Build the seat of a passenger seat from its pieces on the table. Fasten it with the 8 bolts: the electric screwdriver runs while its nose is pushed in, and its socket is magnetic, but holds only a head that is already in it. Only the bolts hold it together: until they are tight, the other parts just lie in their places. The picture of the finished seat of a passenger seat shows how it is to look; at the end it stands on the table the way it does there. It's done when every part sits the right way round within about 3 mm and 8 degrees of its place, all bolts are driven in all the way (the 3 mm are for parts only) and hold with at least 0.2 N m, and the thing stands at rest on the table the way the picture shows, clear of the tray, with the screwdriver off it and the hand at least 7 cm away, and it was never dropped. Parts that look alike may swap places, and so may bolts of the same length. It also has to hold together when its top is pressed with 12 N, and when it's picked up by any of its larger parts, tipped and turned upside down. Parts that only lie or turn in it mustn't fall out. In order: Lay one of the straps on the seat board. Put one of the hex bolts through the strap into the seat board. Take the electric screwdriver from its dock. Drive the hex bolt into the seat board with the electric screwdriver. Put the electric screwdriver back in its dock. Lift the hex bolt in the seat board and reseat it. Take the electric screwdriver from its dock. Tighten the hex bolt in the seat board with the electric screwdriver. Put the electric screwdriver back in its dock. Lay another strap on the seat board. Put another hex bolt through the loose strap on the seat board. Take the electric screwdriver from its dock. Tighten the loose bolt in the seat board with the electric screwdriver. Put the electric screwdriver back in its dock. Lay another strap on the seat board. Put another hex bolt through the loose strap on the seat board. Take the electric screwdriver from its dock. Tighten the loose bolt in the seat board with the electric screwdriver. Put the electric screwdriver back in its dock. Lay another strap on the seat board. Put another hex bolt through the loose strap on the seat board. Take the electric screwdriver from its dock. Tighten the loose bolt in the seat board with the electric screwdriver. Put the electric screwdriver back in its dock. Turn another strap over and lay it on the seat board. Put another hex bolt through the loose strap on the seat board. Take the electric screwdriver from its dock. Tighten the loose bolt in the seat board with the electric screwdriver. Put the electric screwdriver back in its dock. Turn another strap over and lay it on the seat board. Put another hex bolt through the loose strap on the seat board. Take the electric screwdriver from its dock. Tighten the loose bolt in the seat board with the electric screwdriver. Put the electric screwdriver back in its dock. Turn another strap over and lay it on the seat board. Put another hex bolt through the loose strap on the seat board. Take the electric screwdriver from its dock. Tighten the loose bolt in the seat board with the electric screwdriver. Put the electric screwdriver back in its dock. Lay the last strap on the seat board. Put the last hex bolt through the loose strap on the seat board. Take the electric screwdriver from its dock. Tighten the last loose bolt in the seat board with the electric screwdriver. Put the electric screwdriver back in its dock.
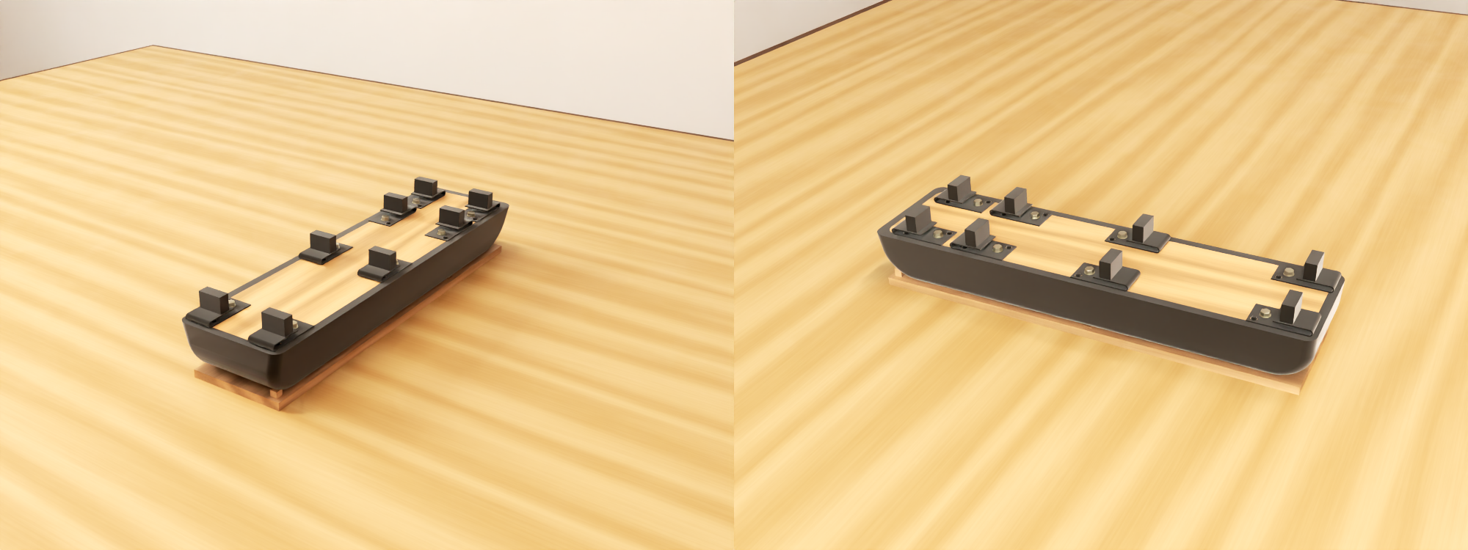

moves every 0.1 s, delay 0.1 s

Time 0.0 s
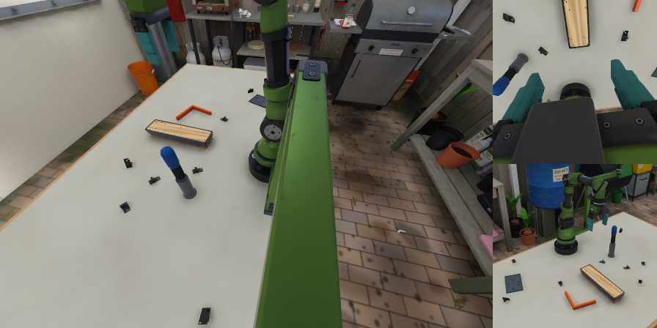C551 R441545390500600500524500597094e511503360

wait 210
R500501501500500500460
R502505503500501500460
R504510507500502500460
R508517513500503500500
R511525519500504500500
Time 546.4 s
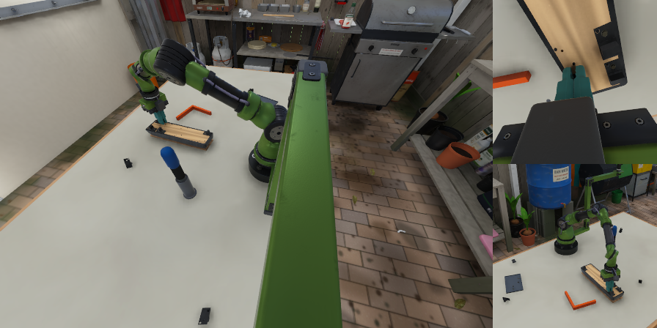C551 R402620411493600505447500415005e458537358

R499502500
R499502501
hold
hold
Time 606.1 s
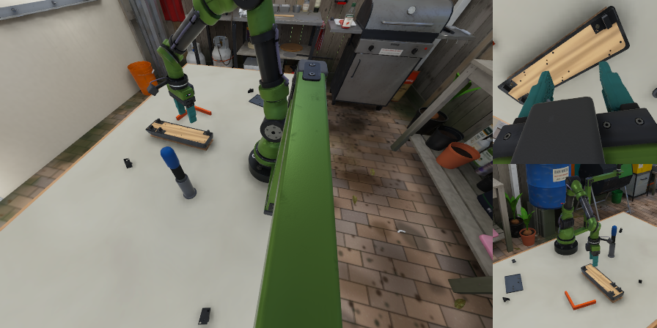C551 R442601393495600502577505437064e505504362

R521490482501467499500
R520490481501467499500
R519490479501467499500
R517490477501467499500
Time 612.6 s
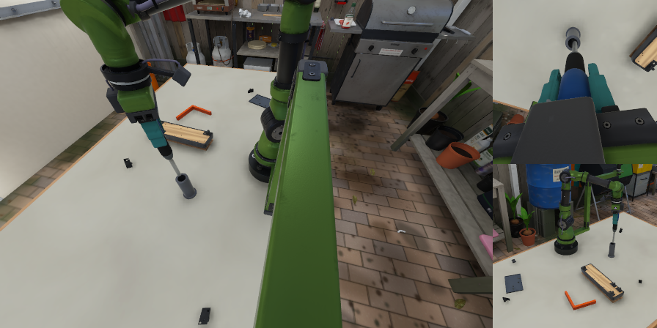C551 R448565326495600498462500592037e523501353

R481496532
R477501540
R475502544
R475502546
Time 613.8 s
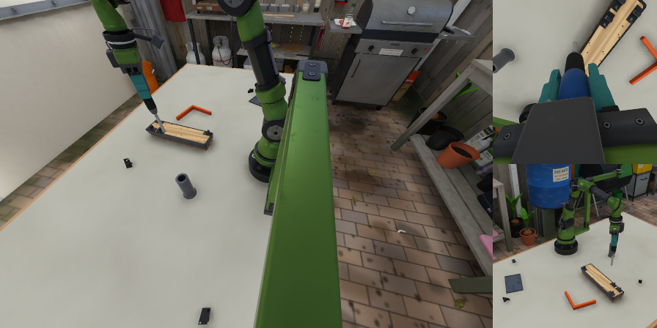C551 R418568381496600498462500592037e497506360

R475508546
R474509544
R475510541
R480510534
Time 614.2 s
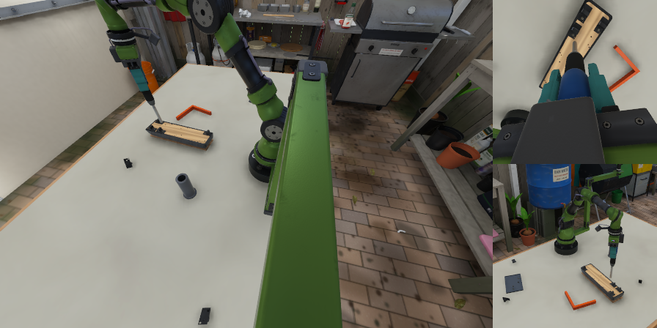C551 R407572401496600498462500592037e483515369

R486510525
R492509514
R496507505
R498504500
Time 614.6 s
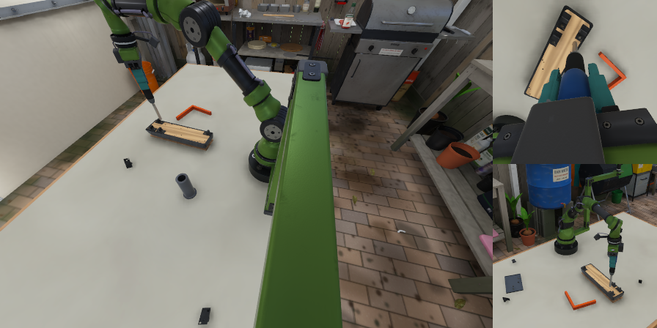C551 R402577410496600499462500592037e474523376

hold
R500499499
hold
hold
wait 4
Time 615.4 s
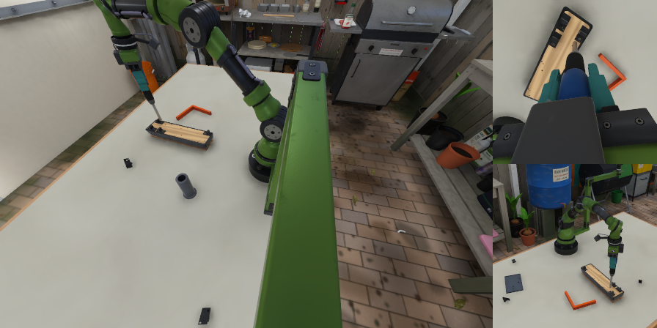C551 R402578410495600499462499592037e474523376

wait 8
R499499501
R497500504
R496502506
R496504506
R497505504
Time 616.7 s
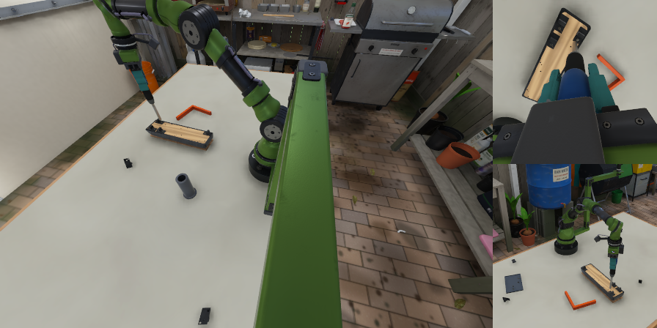C551 R401578412495600499462499592037e473525377

R498504502
R499503500
R499503499
R500502499
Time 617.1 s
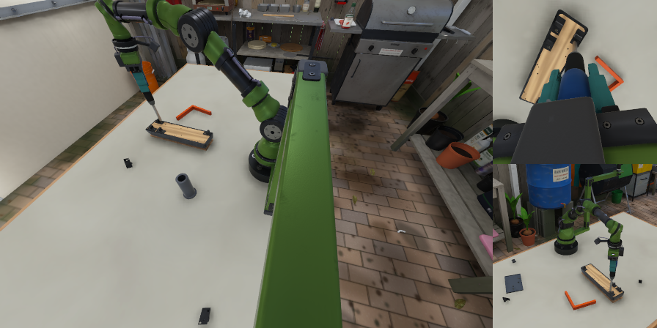C551 R400581413495600499462499592037e472526378

hold
R500499500
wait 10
R500500500
hold
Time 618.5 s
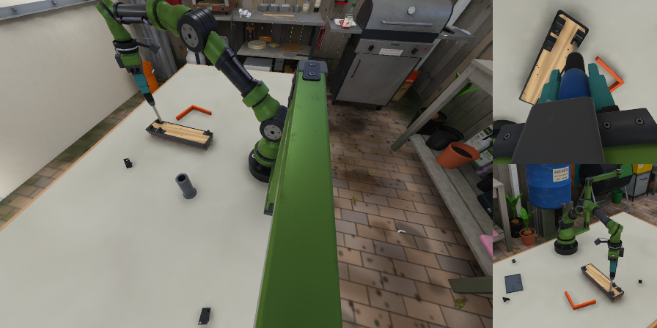C551 R400581413495600499462499592037e472526378

R500501500
R500502500
hold
hold
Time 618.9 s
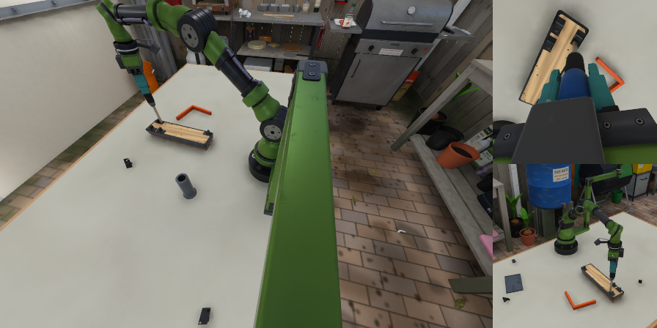C551 R400582413495600499462499592037e472526378

hold
hold
hold
hold
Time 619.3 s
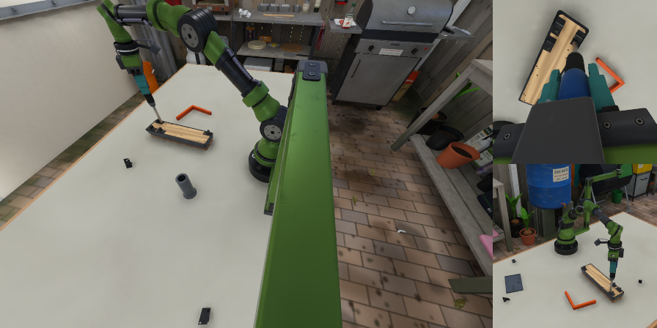C551 R400582413495600499462499592037e472526378

hold
R500500500
R500501500
R500502500
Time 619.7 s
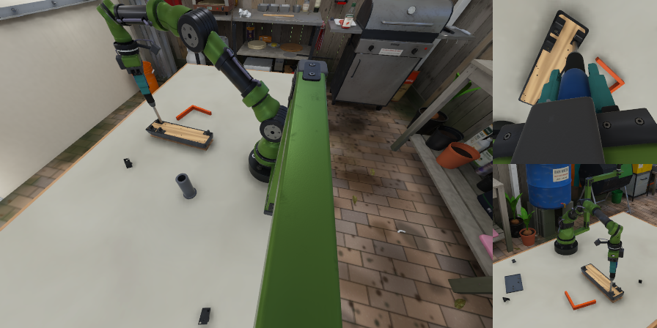C551 R400582413495600499462499592037e472526378

R500502500
R500503500
hold
R500504500
hold
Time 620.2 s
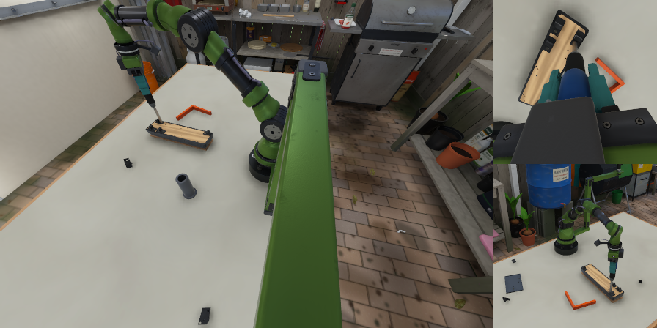C551 R400583413495600499462499592037e472526378

R500504500
hold
R500504500
hold
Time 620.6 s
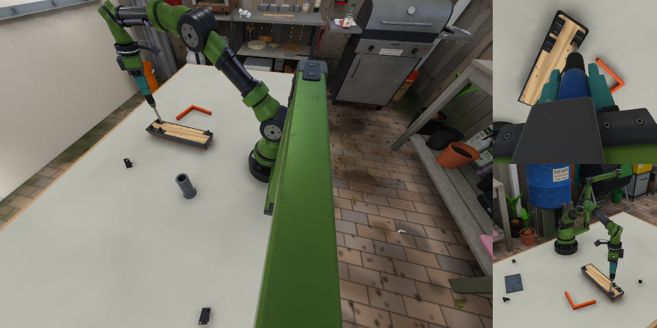C551 R400583413495600499462499592037e472526378

R500504500
hold
R500504500
hold
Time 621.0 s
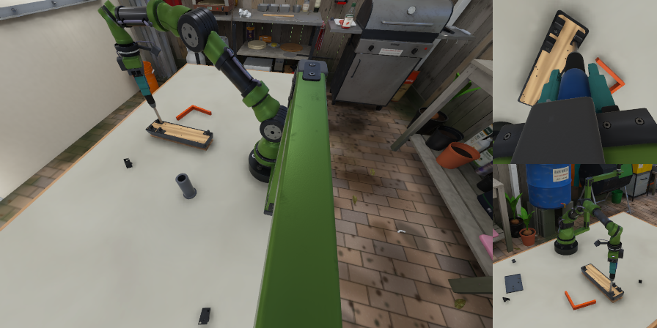C551 R400583413495600499462499592037e472526378

R500504500
hold
R500504500
hold
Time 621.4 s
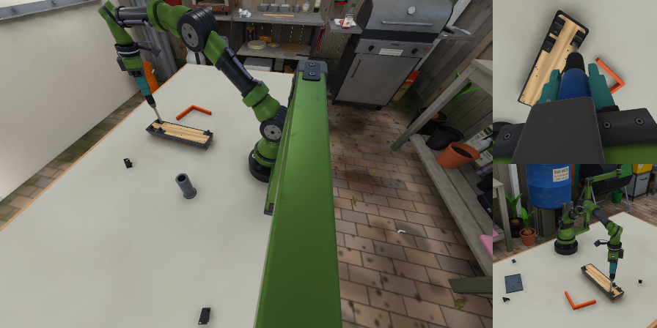C551 R400584413495600499462499592037e472526378

R500505500
hold
hold
hold
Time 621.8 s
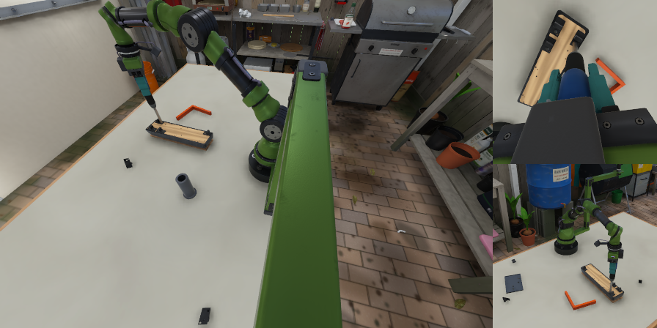C551 R400584413495600499462499592037e472526378

R499505500
hold
hold
hold
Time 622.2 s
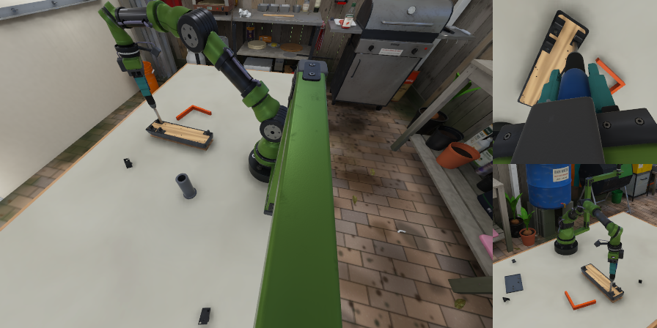C551 R400584413496600499462499592037e471526378

R500505500
hold
hold
R500504500
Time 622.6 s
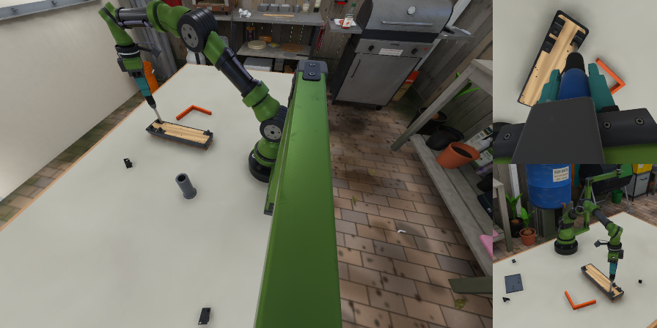C551 R400584413495600499462499592036e472526378

hold
hold
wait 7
R500503500
R500500499
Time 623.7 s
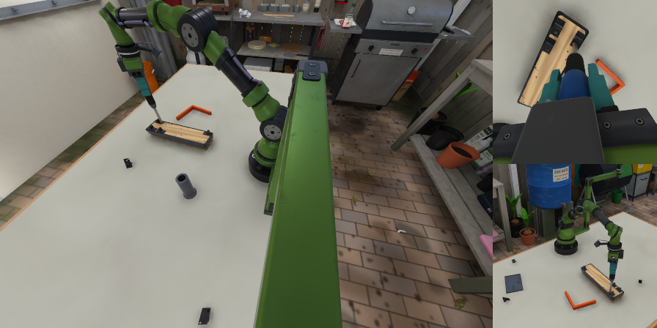C551 R400584413495600499462499592036e472526378

R501500497502500500500
R504500493504500502500
R506501490505500504500
R506502488506500504500
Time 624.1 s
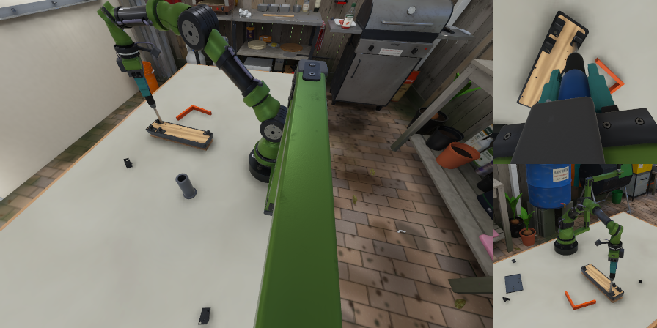C551 R401584411492600504462494592036e476521374

R506502487507500504500
R507502487507500504500
R507502487507500504500
R507503487507500504500
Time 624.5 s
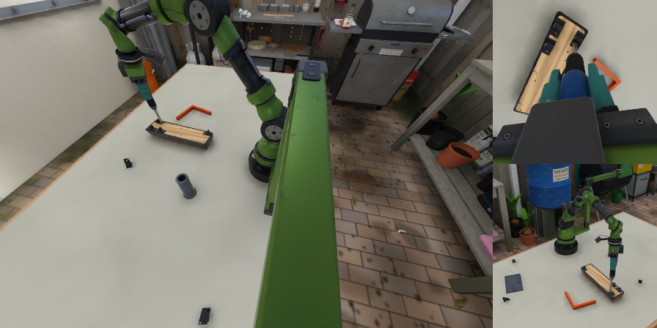C551 R403584406486598515463481591036e482515368

R507503487506500504500
R507503487506500503500
R507503487506500503500
R507503488506500503500
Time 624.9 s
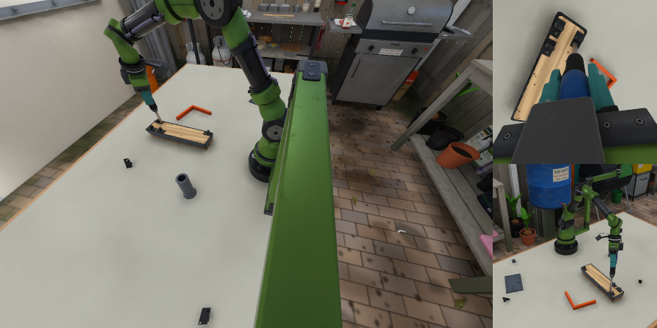C551 R406586400478593529465464587036e490509360

R505501492504500502500
R503499496
R502496499
R501494500
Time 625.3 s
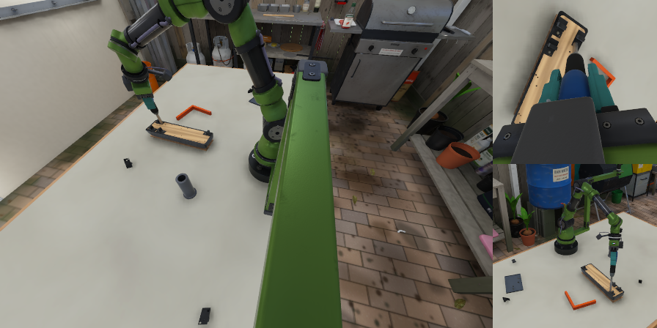C551 R408586397476591534466459585036e492508358

R502490498
R503485494
R505483489
R508484485499500500500
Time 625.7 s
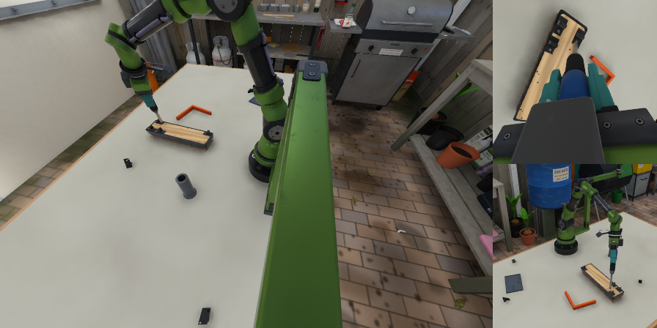C551 R409583396476591534466460585036e494507358

R513486479497500498500
R517486471496500497500
R519485465495500497500
R519484463494500497500
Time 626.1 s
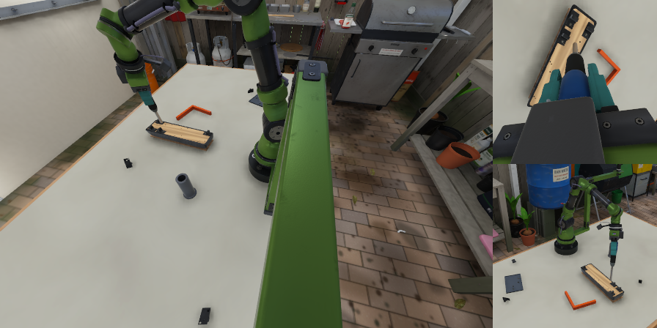C551 R415576385478593530465464586036e503504356

R520485462494500497500
R521487462495500497500
R522489463495500497500
R523491462494500497500
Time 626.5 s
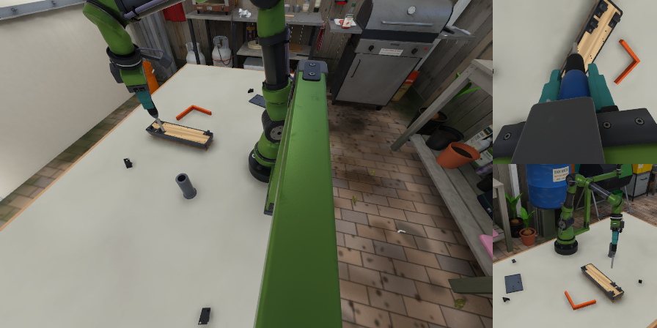C551 R423570370482596523463472589036e510503354

R522492463494500497500
R520493465495500497500
R518494468495500497500
R517494467495500497500
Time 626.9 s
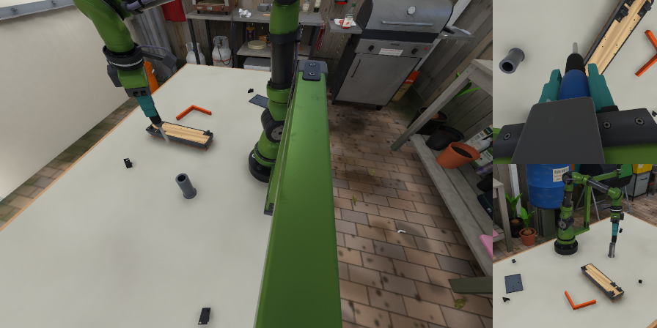C551 R432567355486598515463481591036e517502354

R517495468495500497500
R518498469495500497500
R519499469495500498500
R519499468495500498500
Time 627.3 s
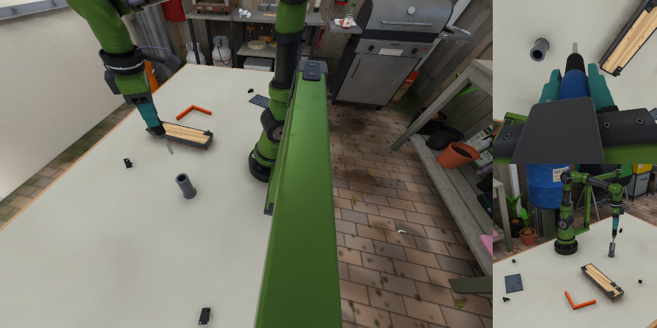C551 R439565341490599507462490592036e521501354

R518498470495500497500
R517499473496500497500
R513505479497500498500
R507513486498500499500
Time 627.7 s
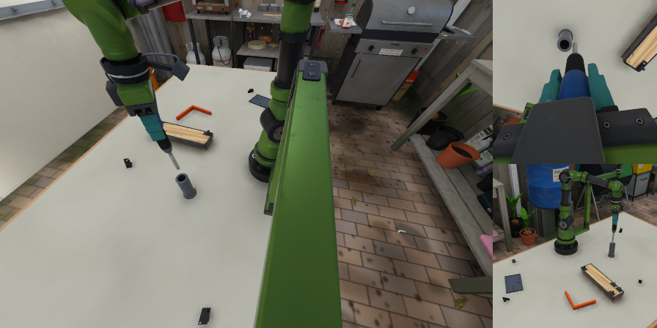C551 R447565327494600500462497592036e524501354

R503521492
R501528497
R500531500
R500533501
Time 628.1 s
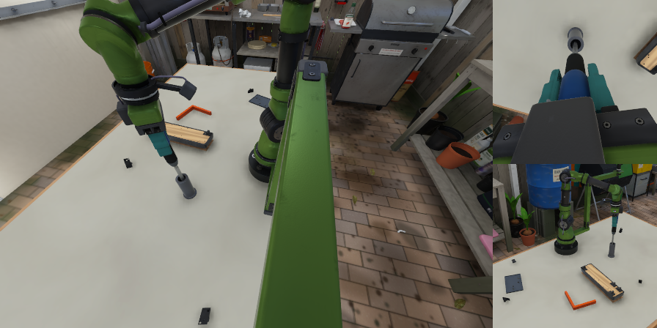C551 R449574323495600499462499592036e523501354

R499530501
R499524501
R500517501
R500513501
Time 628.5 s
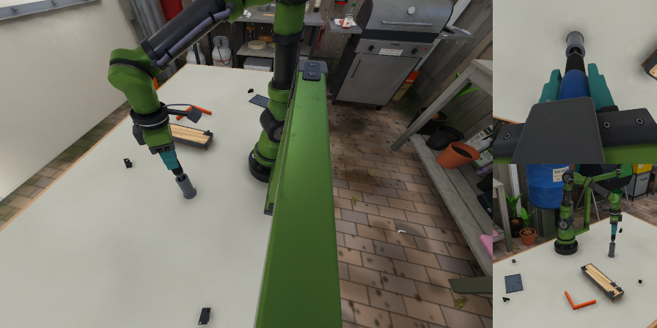C551 R449588324495600499462499592036e519502352

R500510501
R500508501
R499505500
hold
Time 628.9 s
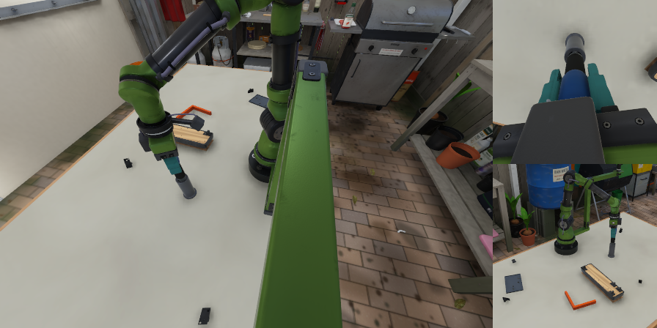C551 R449593324494600498462500592036e517502352

hold
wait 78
R501501500500500500528
hold
hold
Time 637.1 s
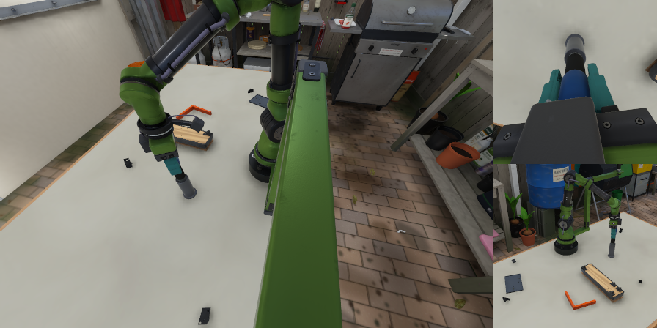C551 R449593324494600498462500592036e517502352

hold
hold
hold
R501499501
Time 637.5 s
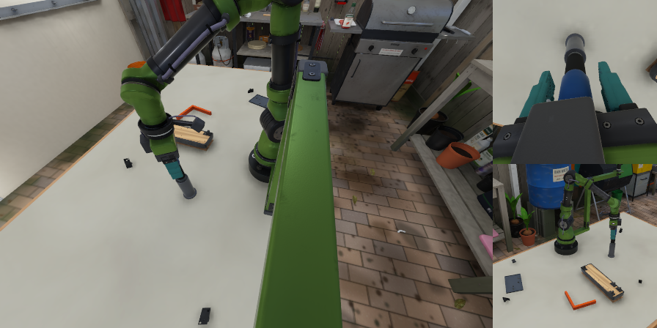C551 R449594324494600498462500592064e517502352

R504496501
R508493503
R513490507
R516489512500501500500
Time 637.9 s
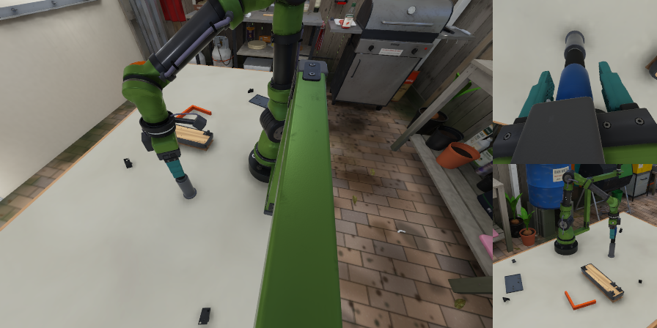C551 R451592324494600498462500592064e519502353

R516492516
R514496521500502499500
R514500527500503499500
R512504533501504500500
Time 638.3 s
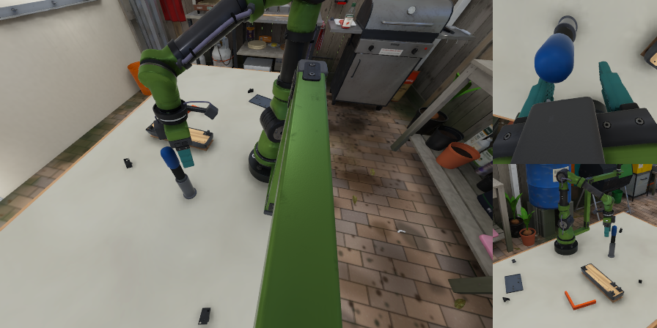C551 R458588331495600498463500593064e529501355

R510508539501505500500
R505510542500507499470
R495511539500511499500
R482512533500517499500
